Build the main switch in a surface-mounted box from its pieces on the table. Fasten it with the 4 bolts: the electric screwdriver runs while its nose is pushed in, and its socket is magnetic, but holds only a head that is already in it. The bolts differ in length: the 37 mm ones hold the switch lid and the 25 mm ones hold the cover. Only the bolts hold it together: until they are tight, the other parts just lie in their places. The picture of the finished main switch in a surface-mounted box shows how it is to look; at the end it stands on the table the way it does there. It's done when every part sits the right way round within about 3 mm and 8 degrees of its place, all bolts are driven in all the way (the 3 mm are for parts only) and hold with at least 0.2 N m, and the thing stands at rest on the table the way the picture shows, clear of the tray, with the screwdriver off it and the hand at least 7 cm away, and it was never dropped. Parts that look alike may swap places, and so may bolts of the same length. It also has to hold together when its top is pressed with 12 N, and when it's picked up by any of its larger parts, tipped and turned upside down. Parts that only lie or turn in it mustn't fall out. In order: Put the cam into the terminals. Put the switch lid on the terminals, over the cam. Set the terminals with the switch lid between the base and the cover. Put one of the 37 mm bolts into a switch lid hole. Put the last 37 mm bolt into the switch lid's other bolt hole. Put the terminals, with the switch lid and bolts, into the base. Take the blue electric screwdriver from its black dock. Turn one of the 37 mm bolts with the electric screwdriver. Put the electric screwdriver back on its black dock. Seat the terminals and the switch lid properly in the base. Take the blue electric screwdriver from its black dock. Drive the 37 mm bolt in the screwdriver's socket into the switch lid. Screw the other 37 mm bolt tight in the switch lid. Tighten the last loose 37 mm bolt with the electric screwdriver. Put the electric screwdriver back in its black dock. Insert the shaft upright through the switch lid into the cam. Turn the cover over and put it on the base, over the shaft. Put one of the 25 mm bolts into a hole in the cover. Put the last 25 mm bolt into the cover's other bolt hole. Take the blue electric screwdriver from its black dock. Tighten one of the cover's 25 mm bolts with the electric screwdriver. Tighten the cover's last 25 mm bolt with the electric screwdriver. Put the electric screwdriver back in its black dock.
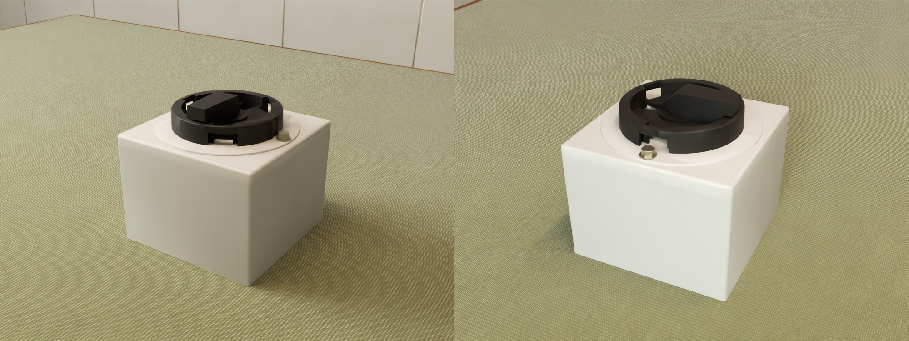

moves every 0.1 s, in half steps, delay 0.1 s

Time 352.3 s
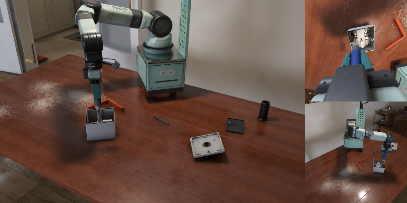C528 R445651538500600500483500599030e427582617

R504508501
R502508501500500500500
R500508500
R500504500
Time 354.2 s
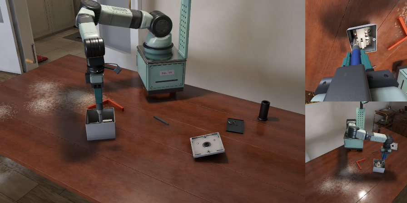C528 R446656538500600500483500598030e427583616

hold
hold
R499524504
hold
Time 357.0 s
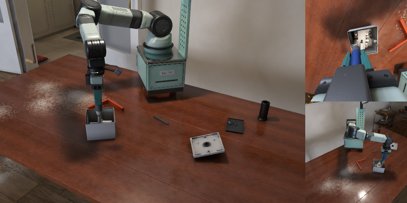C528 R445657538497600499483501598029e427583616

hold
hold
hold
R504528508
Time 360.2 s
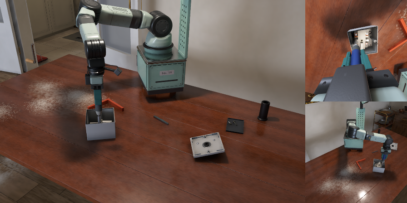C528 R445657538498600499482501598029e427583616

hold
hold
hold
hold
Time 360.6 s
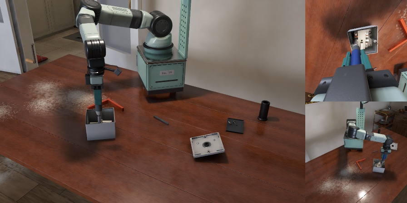C528 R445657538498600499482501598029e427583616

hold
hold
hold
hold
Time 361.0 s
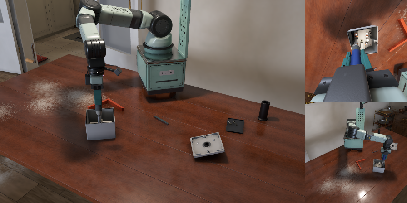C528 R445657538498600499482501598029e427583616

hold
Re576370460
R504526506
R497502501501502498500
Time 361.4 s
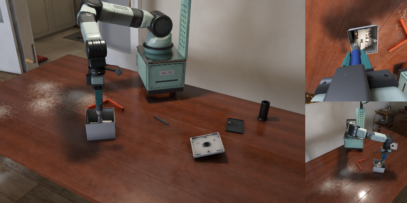C528 R445658538498600499482501598029e428580616

R500498500500500500500
hold
R500504500
hold
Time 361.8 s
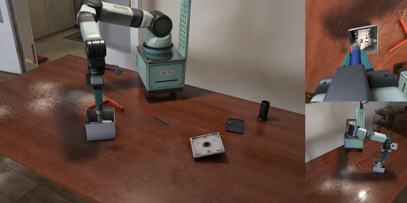C528 R445657538498600499482501598029e428579616

hold
R500492500
R500464500
R500452500
R498466499
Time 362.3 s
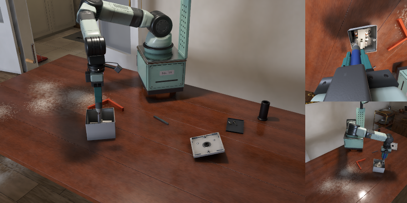C528 R445653538498600499482501598029e429578616

R500490500
hold
R500498500
hold
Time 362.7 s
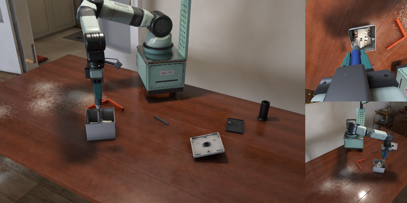C528 R445650538498600499482501598029e429575616

hold
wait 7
R493498502
R480496501503502499500e495510502
R476496502
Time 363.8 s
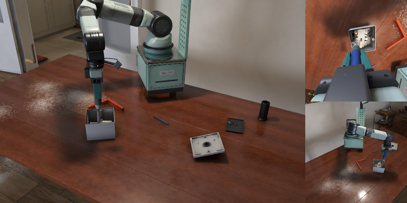C528 R444650538499600499482500598029e429576617

R485498501503502499500
hold
hold
R499498502501500503500
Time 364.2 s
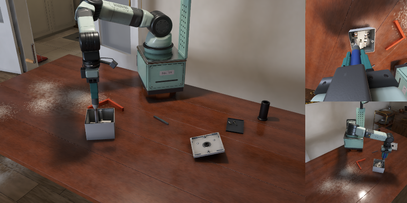C528 R442650538500600500483500599029e428577617

hold
hold
hold
hold
hold
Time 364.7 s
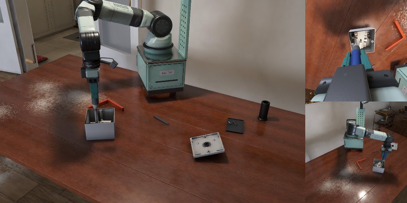C528 R442650538500600500483500599029e428577617

hold
hold
hold
hold
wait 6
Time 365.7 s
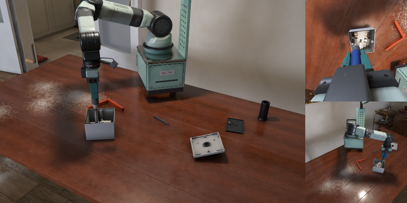C528 R442650538500600500483500599029e428577617

hold
hold
hold
hold
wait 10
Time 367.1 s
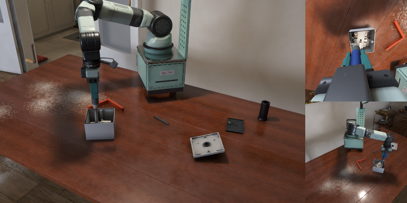C528 R442650538500600500483500599029e428577617

hold
hold
hold
hold
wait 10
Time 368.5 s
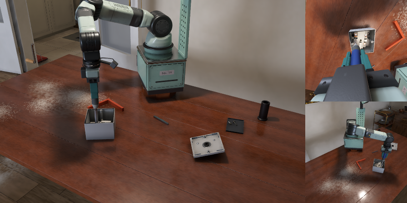C528 R442650538499600500483500599029e428577617

hold
hold
hold
hold
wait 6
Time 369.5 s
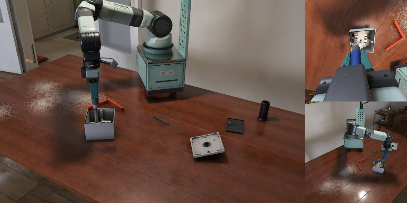C528 R442650538499600500483499599029e428577617

hold
hold
hold
hold
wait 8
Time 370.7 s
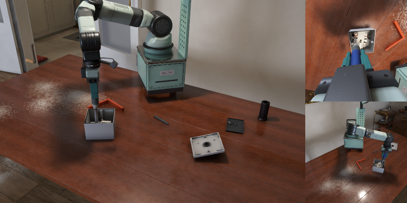C528 R442650538499600500483499599029e428577617

hold
hold
hold
hold
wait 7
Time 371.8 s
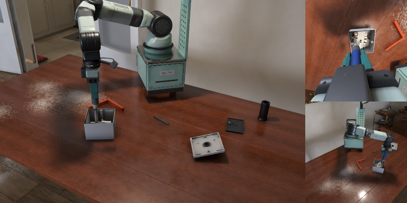C528 R442650538499600500483499599029e428577617

hold
hold
hold
hold
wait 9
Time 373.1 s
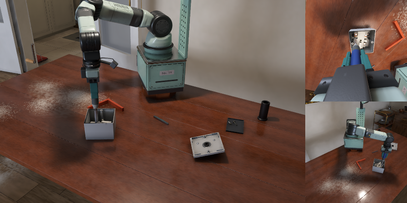C528 R442650538499600500483499599029e428577617

hold
hold
hold
hold
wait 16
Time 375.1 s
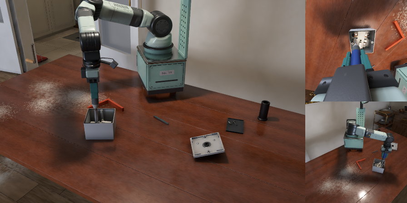C528 R442650538499600500483499599029e428577617

hold
hold
hold
hold
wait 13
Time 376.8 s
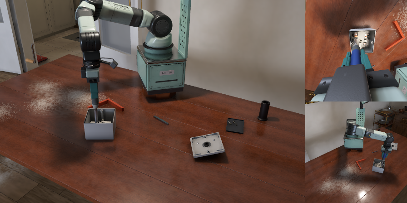C528 R442650538499600500483499599029e428577617

hold
hold
hold
hold
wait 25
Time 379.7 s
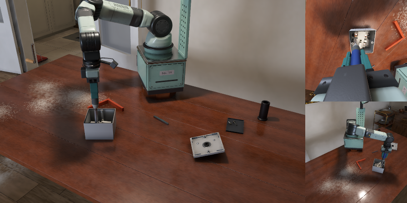C528 R442650538499600501483499599029e428577617

hold
hold
hold
hold
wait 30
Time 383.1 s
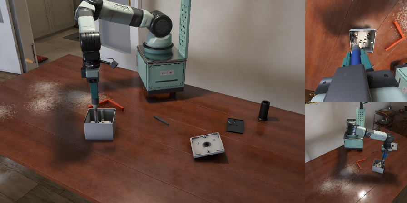C528 R442650538499600501483499599029e428577617

hold
hold
hold
hold
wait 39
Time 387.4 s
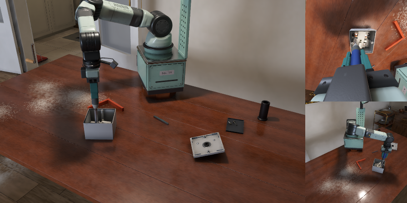C528 R442650538499600501483499599029e428577617

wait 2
R503498499
R506498496
R508494496
R505488498
R503482499
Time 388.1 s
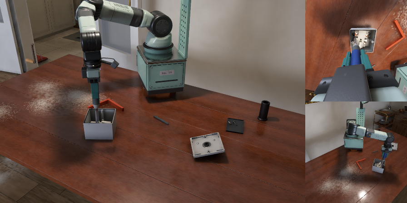C528 R443649537499600501483499599029e429576616

R503478499
R502470501
R500460500
R500450500e506480507
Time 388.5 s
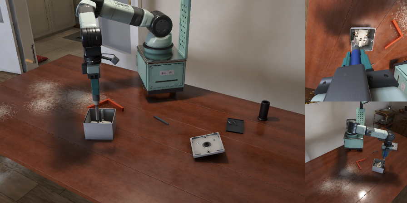C528 R443643537499600501483499599029e430573617

R500446500
R500450500
R500452500
R500470500
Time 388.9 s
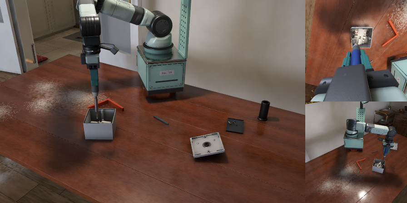C528 R443634537499600501483499599029e431569618

hold
hold
hold
hold
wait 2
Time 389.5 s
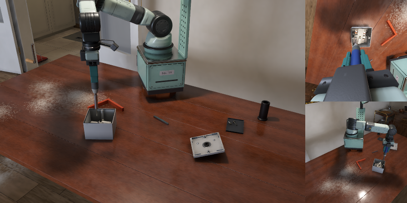C528 R443632537499600501483499599029e432567618

hold
hold
hold
hold
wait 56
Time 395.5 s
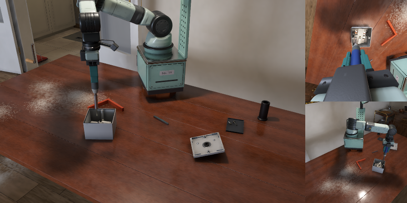C528 R443632537499600501483499599029e432567618

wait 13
R516490504500496500500
R542480509500492500500e503490503
R569476515500486500500
R588478522501478498500
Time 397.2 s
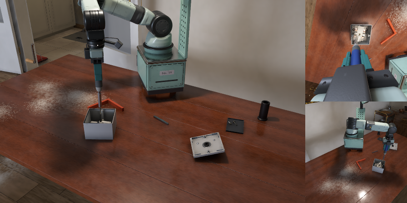C528 R451629539499600500478499597029e433565618

R602478525501474498500e514476497
R610482525501472498500
R608488525500474500500e518484485
R608490525501474498500
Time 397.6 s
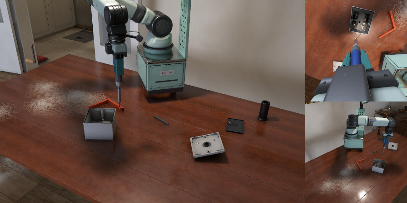C528 R473625544499600500459500591029e437560617

R607490527501474498500e523486477
R612492526501474498500
R608494525499476497500e532488465
R608494525501478498500
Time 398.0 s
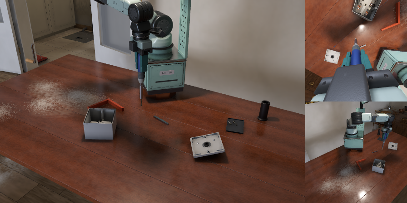C528 R496624549500600500443500582029e443557611

R608494525501478498500e539492457
R604496523500478500500
R608498525498478499500e549494452
R606496524499478497500
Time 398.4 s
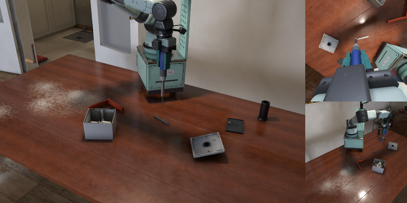C528 R518623554500600500431500572029e452555601

R606496524501478498500e558496451
R611496523501476498500
R611498523500476500500e574498450
R608498525498478499500
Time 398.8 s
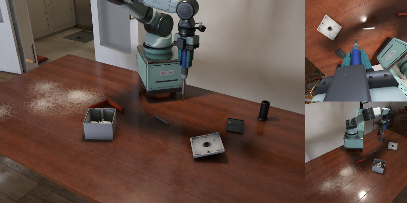C528 R541623559501600500420501559029e466554591

R607500527499478497500e578502456
R606500524499478497500
R608502525501478498500e587510460
R606502524500478500500
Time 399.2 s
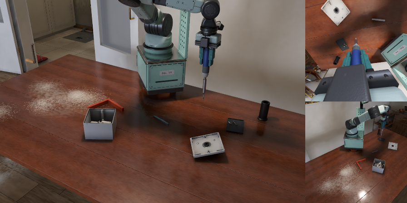C528 R564623564502600500411502546029e484554582

R606504524498478499500e592514470
R608502525499478497500
R607502527501476498500e597520480
R606502524498476499500
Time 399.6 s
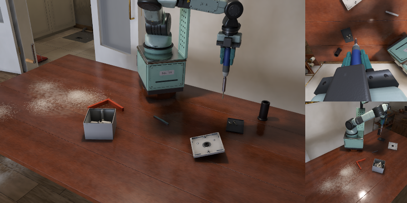C528 R586624569502600501405502531029e504557576

R608504525498476499500e602524490
R610506525499476497500
R608508525499474497500
R608510525499474497500e601532509
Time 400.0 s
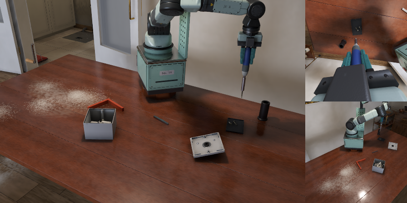C528 R609626574503600500401503513029e526562576

R604514523499474497500
R601518522498474499500
R585520518498478499500e584536522
R565522515499484497500
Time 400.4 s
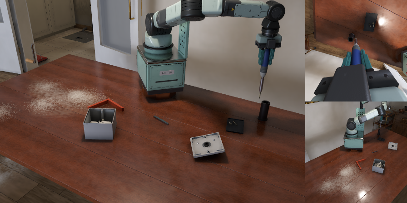C528 R630630579503600500400503495029e546570579

R536516507
R514504503500498500500
hold
R500498500
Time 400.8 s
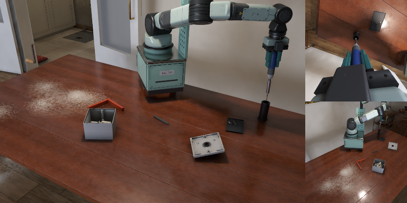C528 R635632580504600500400504492029e551572581

hold
hold
hold
hold
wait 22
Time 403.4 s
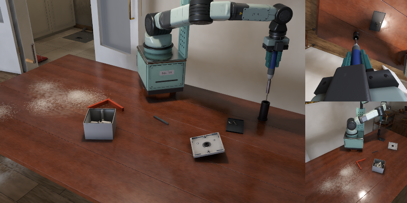C528 R635632580504600500400504492029e551572581

hold
hold
hold
hold
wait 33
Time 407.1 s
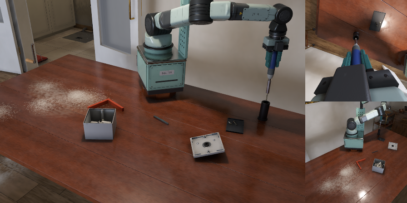C528 R635632580504600500400504492029e551572581

hold
hold
hold
hold
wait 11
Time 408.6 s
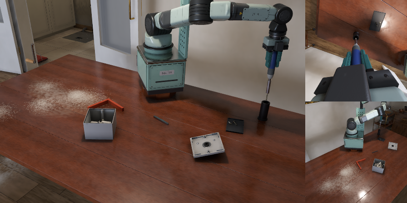C528 R635632580504600500400504492029e551572581

hold
hold
hold
hold
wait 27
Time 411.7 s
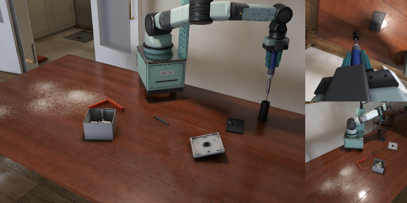C528 R635632580504600500400504492029e551572581

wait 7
R500504500
R500520500
R500538500
R503546499
